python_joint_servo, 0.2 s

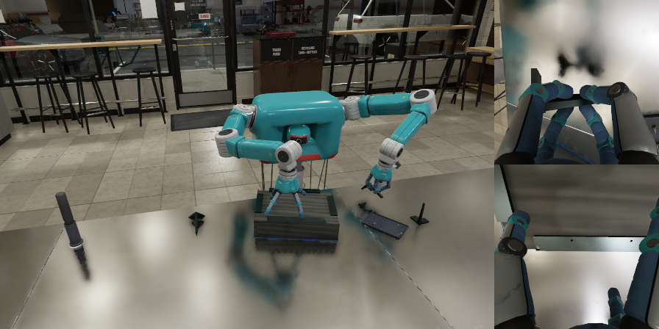R joints 86 38 -61 67 85 -100 14, 573 -178 138, -2 -1 -100, 85 53 -3, 126, tips 0 -72 123, 96 0 108, 0 73 123, -96 0 109. L joints 99 68 -105 112 -70 66 120, 400 260 59, -18 -7 -98, 40 91 -14, 15, tips 0 14 121, 15 0 120, 0 -14 120, -13 0 120. Torso joints 343. Base. Camera 1515 -421 793, -89 10 -45, 13 99 -3
right.servo_j([1.496, 0.657, -1.064, 1.176, 1.487, -1.744, 0.242])
right.gripper.move(0.126)
right.move_thumb(0.000, -0.072, 0.123)
right.move_index(0.096, 0.000, 0.108)
right.move_middle(0.000, 0.073, 0.123)
right.move_ring(-0.096, 0.000, 0.109)
left.servo_j([1.720, 1.183, -1.835, 1.952, -1.229, 1.148, 2.088])
left.gripper.move(0.015)
left.move_thumb(0.000, 0.014, 0.121)
left.move_index(0.015, 0.000, 0.120)
left.move_middle(0.000, -0.014, 0.120)
left.move_ring(-0.013, 0.000, 0.120)
torso.move(0.343)
base.move(0.000, 0.000, 0.000)

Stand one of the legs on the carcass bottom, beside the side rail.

right.servo_j([1.493, 0.665, -1.057, 1.213, 1.489, -1.739, 0.230])
right.gripper.move(0.120)
right.move_thumb(0.000, -0.066, 0.125)
right.move_index(0.094, 0.000, 0.110)
right.move_middle(0.000, 0.063, 0.126)
right.move_ring(-0.093, 0.000, 0.111)
left.servo_j([1.710, 1.192, -1.818, 1.946, -1.208, 1.146, 2.026])
left.gripper.move(0.000)
left.move_thumb(0.001, 0.011, 0.119)
left.move_index(0.003, -0.002, 0.114)
left.move_middle(0.003, -0.004, 0.115)
left.move_ring(-0.007, -0.002, 0.118)
